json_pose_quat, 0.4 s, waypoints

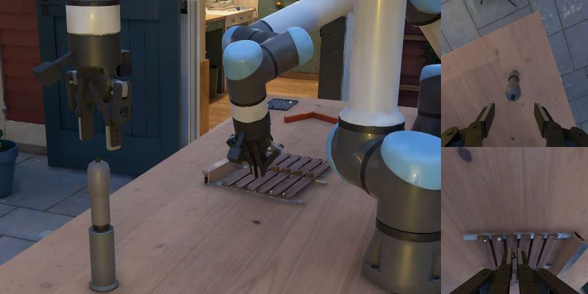R 402 190 71, -2 -39 -92, 99 -13 4, 6. L 511 643 256, 0 0 -100, 92 -39 -1, 63. Camera 13 1418 513, 35 -89 -29, -93 -37 1
{"right": {"position": [0.402, 0.190, 0.071], "rotation": [0.144, 0.739, 0.644, -0.137], "gripper": 0.006}, "left": {"position": [0.511, 0.643, 0.256], "rotation": [0.003, -0.834, -0.552, 0.001], "gripper": 0.063}}

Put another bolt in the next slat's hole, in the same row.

{"right": {"position": [0.403, 0.193, 0.061], "rotation": [0.142, 0.739, 0.644, -0.135], "gripper": 0.000}, "left": {"rotation": [0.002, -0.834, -0.552, 0.001]}}
